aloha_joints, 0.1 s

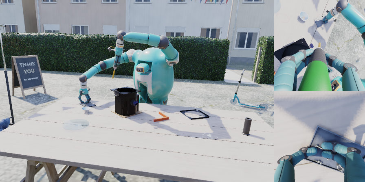R joints 57 53 -59 63 76 -75 -90, 524 -373 3, 0 0 -100, -34 94 0, 9, tips 0 -14 129, 12 13 131, -12 13 131. L joints 115 43 -80 79 -50 79 -67, 448 -32 400, -13 -38 -91, -58 -72 38, 26, tips 0 21 144, 12 -23 146, -12 -22 146. Torso joints 489. Base. Camera 1515 1065 587, -75 -61 -26, -64 77 3
[2.002, 0.742, -1.403, 1.377, -0.872, 1.383, -1.167, 0.21, 0.000, 0.021, 0.144, 0.012, -0.023, 0.146, -0.012, -0.022, 0.146, 0.993, 0.925, -1.028, 1.103, 1.328, -1.310, -1.573, 0.07, 0.000, -0.014, 0.129, 0.012, 0.013, 0.131, -0.012, 0.013, 0.131, 0.489, 0.000, 0.000, 0.000]

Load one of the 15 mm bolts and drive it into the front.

[2.004, 0.742, -1.402, 1.374, -0.871, 1.386, -1.167, 0.09, 0.000, 0.003, 0.137, 0.012, -0.005, 0.140, -0.012, -0.006, 0.140, 0.992, 0.924, -1.027, 1.100, 1.331, -1.309, -1.577, 0.09, 0.000, -0.014, 0.130, 0.012, 0.013, 0.131, -0.012, 0.013, 0.131, 0.489, 0.000, 0.000, 0.000]
